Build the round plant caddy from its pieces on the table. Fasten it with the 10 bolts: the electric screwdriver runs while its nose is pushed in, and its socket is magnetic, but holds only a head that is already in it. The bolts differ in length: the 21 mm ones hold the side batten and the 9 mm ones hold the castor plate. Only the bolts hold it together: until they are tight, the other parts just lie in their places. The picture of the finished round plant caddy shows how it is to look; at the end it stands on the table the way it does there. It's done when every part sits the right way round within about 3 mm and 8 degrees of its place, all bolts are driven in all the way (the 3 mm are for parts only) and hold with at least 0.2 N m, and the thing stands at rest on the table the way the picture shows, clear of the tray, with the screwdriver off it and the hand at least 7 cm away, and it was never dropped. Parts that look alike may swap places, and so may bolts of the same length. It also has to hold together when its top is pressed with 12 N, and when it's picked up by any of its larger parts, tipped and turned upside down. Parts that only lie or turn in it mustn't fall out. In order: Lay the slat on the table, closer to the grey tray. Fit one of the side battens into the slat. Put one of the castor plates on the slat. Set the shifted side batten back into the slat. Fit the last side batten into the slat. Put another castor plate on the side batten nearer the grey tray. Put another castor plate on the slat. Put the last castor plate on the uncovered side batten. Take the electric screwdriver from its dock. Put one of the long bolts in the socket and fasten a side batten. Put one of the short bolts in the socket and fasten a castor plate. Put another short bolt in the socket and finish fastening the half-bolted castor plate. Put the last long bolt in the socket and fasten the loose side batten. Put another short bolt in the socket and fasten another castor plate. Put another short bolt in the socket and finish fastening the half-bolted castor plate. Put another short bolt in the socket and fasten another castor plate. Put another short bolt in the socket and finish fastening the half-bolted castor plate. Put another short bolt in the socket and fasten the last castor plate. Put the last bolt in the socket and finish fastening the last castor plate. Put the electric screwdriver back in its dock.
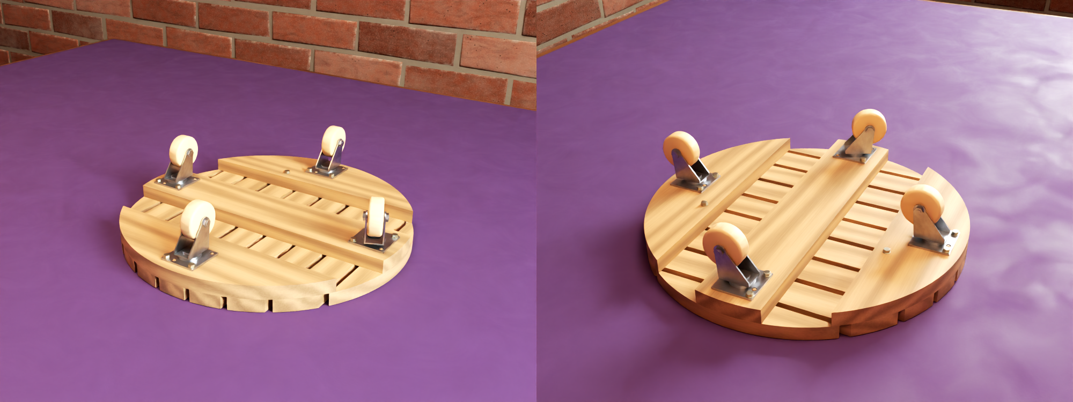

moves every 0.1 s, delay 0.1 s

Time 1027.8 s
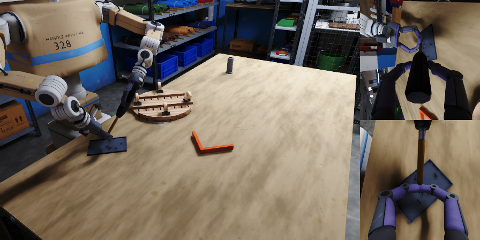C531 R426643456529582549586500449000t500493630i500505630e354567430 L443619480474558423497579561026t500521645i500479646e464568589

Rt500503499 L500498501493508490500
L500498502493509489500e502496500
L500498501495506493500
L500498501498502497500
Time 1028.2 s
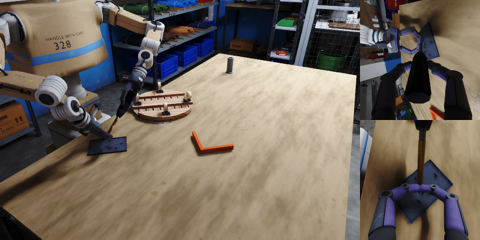C531 R426643456529582549586500449000t500493630i500505630e354567429 L443618480473555421515583553026t500521645i500479646e465568589

hold
hold
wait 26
R500499502t500502499i500496498
Rt500501499i500499499
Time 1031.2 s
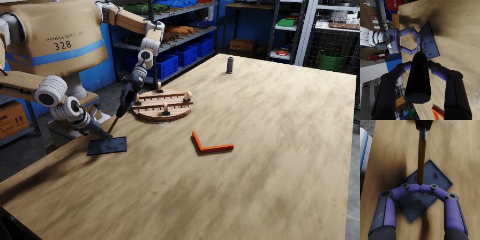C531 R426643456529582549586500449000t500493630i500505631e354567429 L443618480473555421516583553026t500521645i500479646e465567589

Rt500499500i500501500
Rt500496500i500503500
Ri500503500
hold
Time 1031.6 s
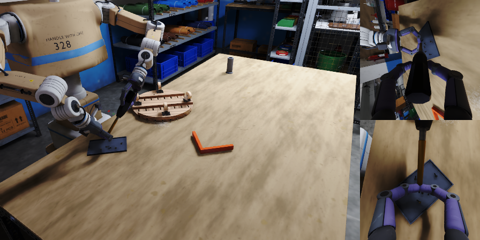C531 R426643456529582549586500449000t500491630i500506631e354567430 L443618480473555421516583553026t500521645i500479646e465567589

Ri500503500
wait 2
Ri500502500
Rt500498500i500502500
R499498501i500502500
R499497501
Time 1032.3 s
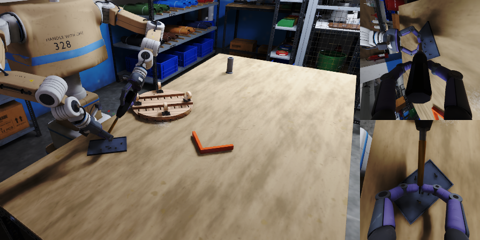C531 R426643456529582549586500449006t500488630i500511631e354567430 L443618480473555421516584553026t500521645i500479646e465567589

R498496500
R498495500 L499497503
R499494500499497501500 L501496505
R500493500497493501500 L503493507
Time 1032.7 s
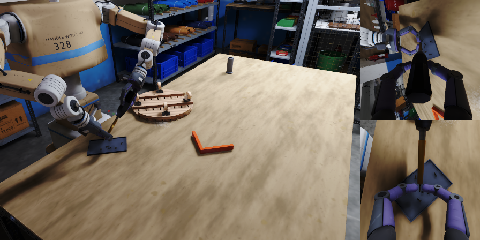C531 R426642455528582549586500450008t500487630i500512631e354567429 L443618481473555421516583553026t500521645i500479646e465567590

R500494500494488502500 L507488512501500500500
R501495500492482503500 L512482518502500499500
R503496503489476503500e545476523 L516475524505500497500
R505496504487471503500 L519471528509499495500
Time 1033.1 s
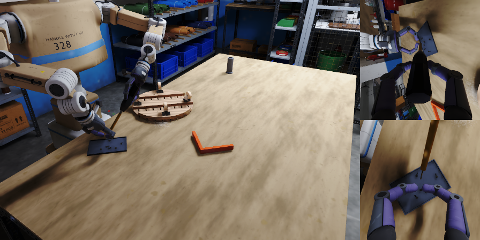C531 R426641454515587546595499470008t500487630i500512631e363562433 L447613486474558422517582555026t500521645i500479646e467564594

R505496503486468502500e547478537 L522467529515498492500
R505497504486467500500 L524466529521497489500e499445490
R505497503487465499500 L526468528526497486500
R504497503489466498500 L526475525529496485500
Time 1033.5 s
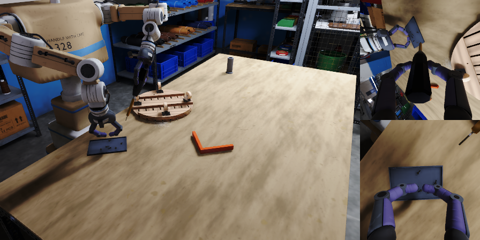C531 R429640454495595530598499519008t500487630i500512631e381552446 L458600499486578439525563574026t500521645i500479646e470546596

R504499503491466496500 L524483523530496485500e469446454
R503500503492465496500 L520491520528496485500e461454452
R502500504493465496500 L517499515522496487500e462472457
R502501504495465496500 L514504512517497490500
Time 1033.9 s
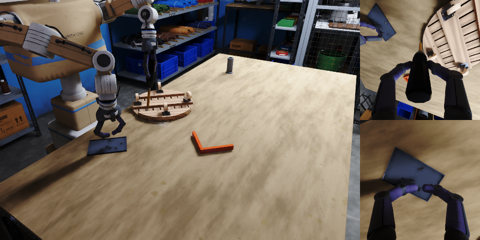C531 R431641454489598513575500566008t500487630i500512631e388548456 L468596509506597475529522593026t500521645i500479646e458523580

R503500504496464496500 L510505508511498493500e478496474
R502500503497464496500e504502506 L505507505506499496500
R503501504499464497500 L502505503
R502503503499464498500e504506507 L499503502
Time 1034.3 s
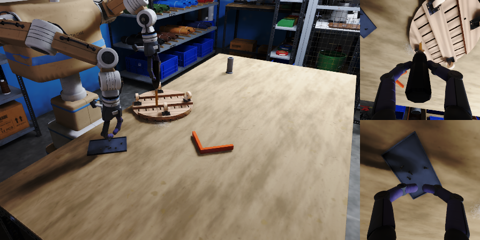C531 R434641454491600503529500596008t500487630i500512631e390545459 L473599512514598490528506596026t500521645i500479646e449520570

R503502503499463499500 L499501502500500499500
R503501503500465500500e506507510
R504501503500464500500 Le498501497
R503502503499464501500e507508514
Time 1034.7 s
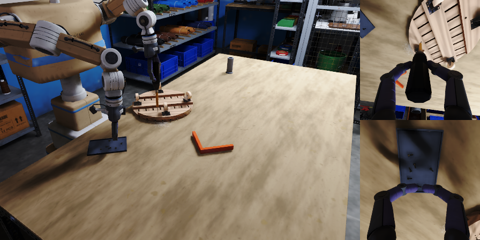C531 R437643455492600497474500597008t500487630i500512631e391547461 L473601512515598490528505596026t500521645i500479646e449521569

R504502502498463501500
R503505503498463502500e507512516
R504503503497465502500
R502504503497467502500e505511513
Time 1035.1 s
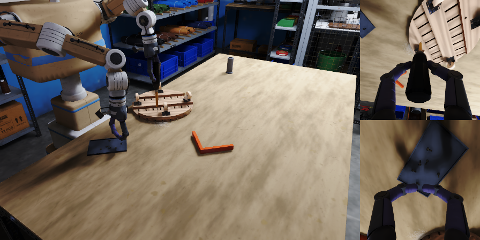C531 R439645456492599491427501568008t500487630i500512631e393549467 L473600512515598490528505596026t500521645i500479646e449520569

R501503502497472502500
R500502502497477502500
R500500502497484501500e502504503
R500499501498490500500
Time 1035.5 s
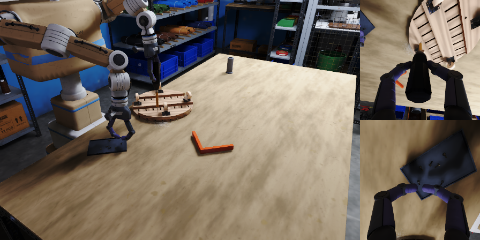C531 R441647457494599484406500534008t500487630i500512631e395551470 L473600512515598490528505596026t500521645i500479646e449520569

R498499500500495500500
L499497501
hold
hold
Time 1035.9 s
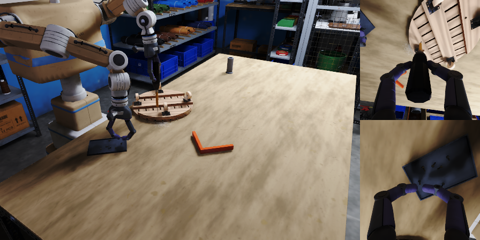C531 R441647457495598483404500528008t500487630i500512631e394551469 L473600512515598490528505596026t500521645i500479646e449521569

R498498501
hold
hold
hold
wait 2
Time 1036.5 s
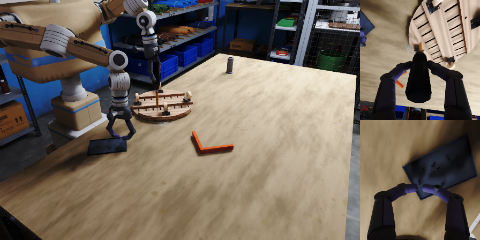C531 R441647457495598483404500528008t500487630i500512631e395551469 L473601512515598490528505596026t500521645i500479646e449521569

hold
hold
hold
hold
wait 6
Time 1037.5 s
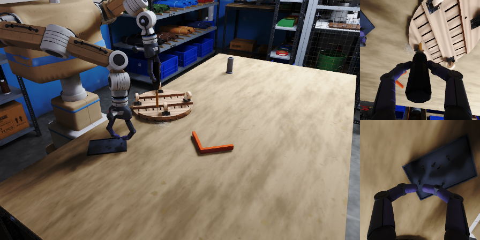C531 R441647457495598483404500528008t500487630i500512631e394551469 L473601512515598490528505596026t500521645i500479646e449521569

hold
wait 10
L499498502
L499498503
hold
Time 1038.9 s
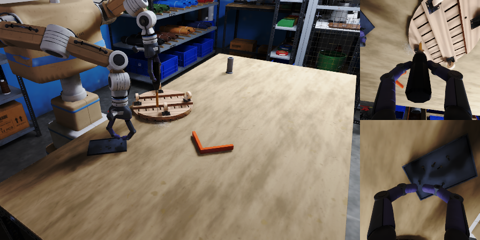C531 R441647457495598483404500528008t500487630i500512631e394551469 L473601513515598490528505596026t500521645i500479646e449521569

L499499502
hold
L499500501
L499501501
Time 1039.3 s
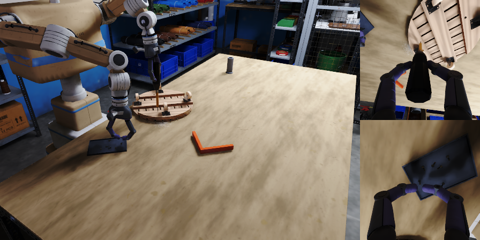C531 R441647457495598483404500528008t500487630i500512631e394551469 L473601513515598490528505596026t500521645i500479646e450521570

L498501502
L498500502
L498500502
hold
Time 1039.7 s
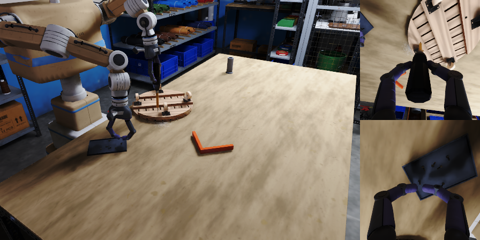C531 R441647457495598483404500528008t500487630i500512631e394551469 L473602513515598490528505596026t500521645i500479646e450521570

hold
hold
hold
hold
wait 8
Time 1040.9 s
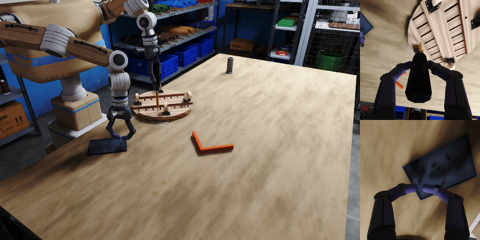C531 R441647457495598483404500528008t500487630i500512631e395551469 L473602513515598490528505596026t500521645i500479646e450521570

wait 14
L499499501
L498497501
L498496502
hold
hold
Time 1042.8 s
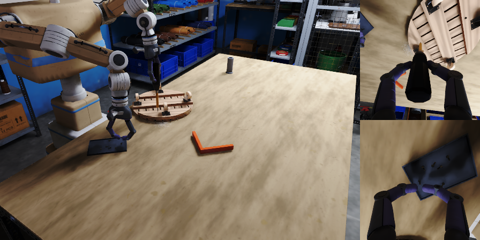C531 R441647457495598483404500528008t500487630i500512631e395551469 L473602513515598490528505596026t500521645i500479646e450521570

L498498501
hold
L498499501
L499500501
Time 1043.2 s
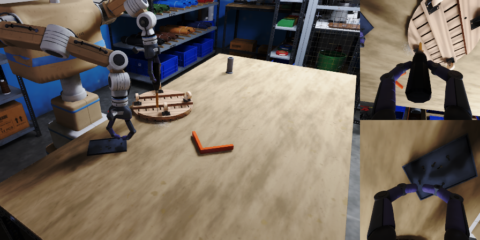C531 R441647457495598483404500528008t500487630i500512631e394551469 L473602513515598490528505596026t500521645i500479646e450521570

L499500501
hold
hold
hold
hold
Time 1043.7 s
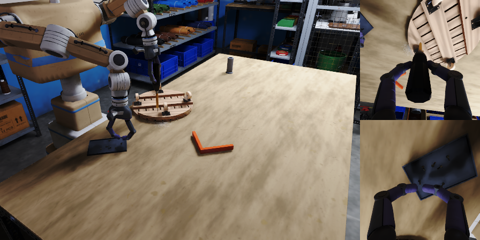C531 R441647457495598483404500528008t500487630i500512631e394551469 L473602513515598490528505596026t500521645i500479646e450521570

hold
hold
hold
hold
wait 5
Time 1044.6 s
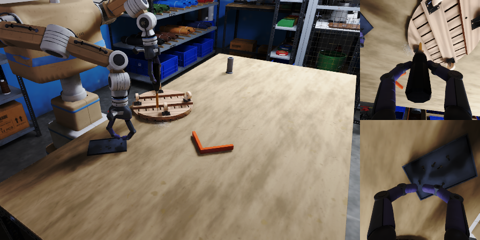C531 R441647457495598483404500528008t500487630i500512631e394551469 L473602513515598490528505596026t500521645i500479646e450521570

hold
hold
hold
hold
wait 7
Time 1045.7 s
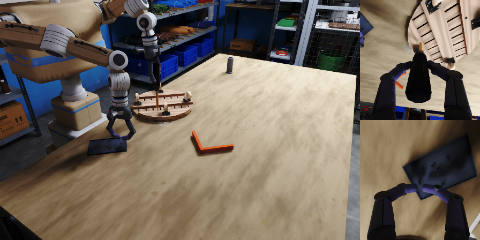C531 R441647457495598483404500528008t500487630i500512631e394551469 L473602513515598490528505596026t500521645i500479646e450521570

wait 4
L498499501
L499500501t500468483
L499501501
L498501502
